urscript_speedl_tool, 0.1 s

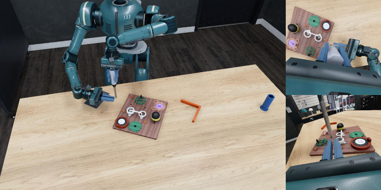R -189 946 893, 98 11 -15, -15 0 -99, 6. L -167 783 882, -5 94 -34, -99 0 15, 28. Base. Camera 1044, 0 72 70, 100 1 0

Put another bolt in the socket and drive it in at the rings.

speedl(in_tool([-0.021, 0.004, -0.107, 0.00, -0.49, -0.08]), a=5) # right
rq_move(236) # right
speedl(in_tool([0.019, -0.079, 0.002, 0.00, 0.00, 0.00]), a=5) # left
rq_move(254) # left
set_base([0.000, 0.000, 0.00])
